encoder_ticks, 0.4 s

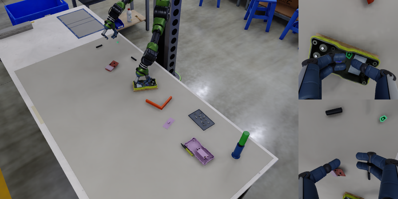R joints -33 -8 97 -28 -48 -134, 458 -18 881, 15 10 -98, -99 0 -15, 34, tips 0 -26 130, 12 25 131, -12 25 130. L joints 39 16 56 35 -48 109, 499 515 792, -2 12 -99, 98 -21 -4, 10, tips 0 14 130, 12 -14 131, -12 -12 130. Torso joints 767. Base. Camera 1226 1579 1995, -41 -56 -73, -81 59 0
1669,1958,3154,1725,1507,529,34,0,-26,130,12,25,131,-12,25,130,2488,2228,2688,2444,1504,3283,10,0,14,130,12,-14,131,-12,-12,130,767,0,0,2048

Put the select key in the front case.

1669,1959,3153,1725,1507,529,33,0,-26,130,12,25,131,-12,25,130,2488,2211,2752,2421,1465,3318,11,0,14,130,12,-13,130,-12,-13,130,767,0,0,2048
